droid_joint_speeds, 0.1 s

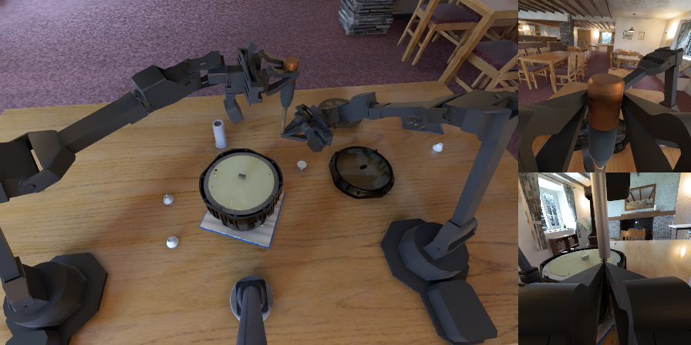R joints 22 22 106 91 88 54, 362 -125 196, -34 94 -2, 94 34 -3, 2. L joints 54 25 60 71 31 109, 364 -123 380, 12 -99 -9, -99 -12 1, 31. Head -6 54. Camera -87 -8 659, 58 -6 -81, -11 -99 0

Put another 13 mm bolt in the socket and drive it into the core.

[0.01, -0.01, -0.01, 0.00, -0.04, 0.03, 1.00, 0.00, 0.00, 0.00, 0.01, -0.01, 0.00, 0.61, 0.00, 0.00]
